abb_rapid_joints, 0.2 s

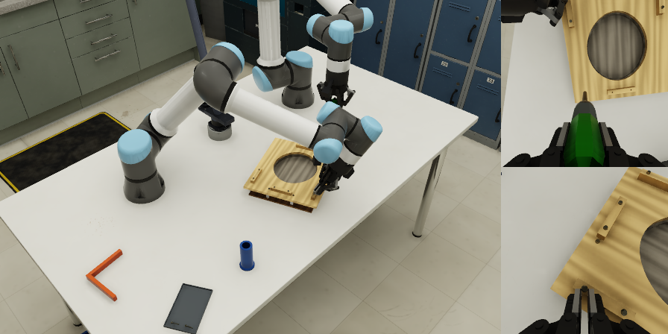R joints 29 43 67 81 101 159, 570 -36 87, -32 -40 -86, -80 61 2, 6. L joints 17 -4 105 102 89 -58, 457 154 273, 2 -2 -100, -97 -26 -1, 30. Camera 1286 -1002 1202, -56 51 -65, 69 72 -3
T_ROB_R: MoveAbsJ [29.0,42.9,66.8,81.0,100.8,158.8], vmax, fine, tool0;
T_ROB_R: g_MoveTo 6.1;
T_ROB_L: MoveAbsJ [17.3,-3.9,104.9,101.6,89.5,-57.9], vmax, fine, tool0;
T_ROB_L: g_MoveTo 29.9;

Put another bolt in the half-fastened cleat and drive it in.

T_ROB_R: MoveAbsJ [29.0,42.8,66.9,81.1,100.8,158.8], vmax, fine, tool0;
T_ROB_R: g_MoveTo 0.0;
T_ROB_L: MoveAbsJ [17.2,-4.0,104.8,101.4,89.3,-58.0], vmax, fine, tool0;
T_ROB_L: g_MoveTo 18.4;
